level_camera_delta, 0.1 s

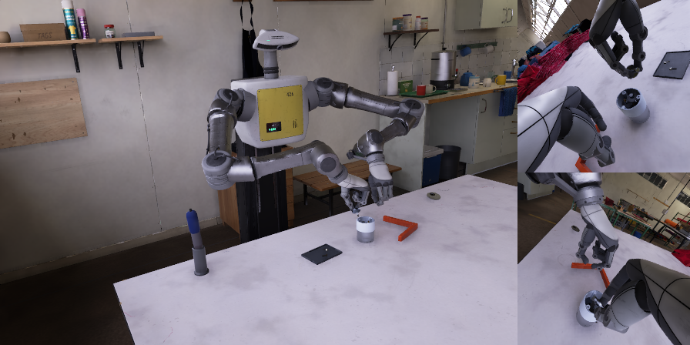R 293 536 1272, 2 98 17, 99 -5 15, 0, tips 17 43 133, 17 61 135, 7 49 68, -11 46 60. L 396 562 1354, 0 100 0, -13 0 99, 2, tips 17 -37 123, 19 -64 124, 6 -47 80, -11 -43 71. Base. Camera 1427, -2 29 96, 100 7 0

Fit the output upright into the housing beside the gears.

R512499507532528501500t502513496i503486494m500500501r500500500 L500500500500500500499t500500500i500500500m500500500r500500499 B500500500
